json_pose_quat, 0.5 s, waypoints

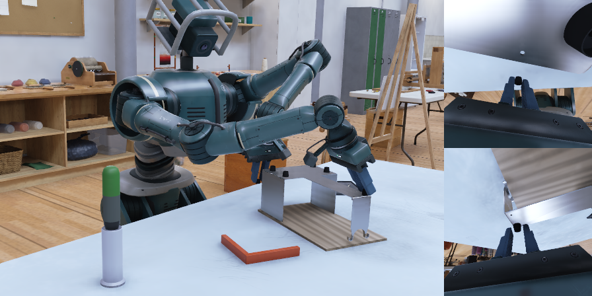R 666 -65 139, 26 46 -85, -87 49 0, 23. L 288 34 74, -31 21 -93, -46 -89 -5, 16. Base. Camera 1180 -1194 465, -63 75 -20, 76 65 2
{"right": {"position": [0.666, -0.065, 0.139], "rotation": [0.237, -0.484, 0.830, 0.140], "gripper": 0.023}, "left": {"position": [0.288, 0.034, 0.074], "rotation": [0.068, -0.954, 0.229, 0.180], "gripper": 0.016}, "base": [0.000, 0.000, 0.000]}

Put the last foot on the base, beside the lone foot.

{"left": {"position": [0.376, 0.120, 0.184], "rotation": [0.058, -0.976, 0.202, 0.058], "gripper": 0.011}}
